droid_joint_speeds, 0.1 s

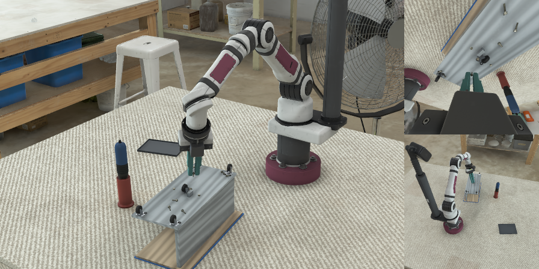R joints -2 41 76 -46 96 -68, 420 -54 173, -26 -30 -92, 73 -69 2, 6. Camera 1475 824 887, -71 -57 -41, -61 79 -3

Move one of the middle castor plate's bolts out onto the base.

[-0.53, 0.47, -0.18, -1.20, 1.08, -0.27, 0.93]
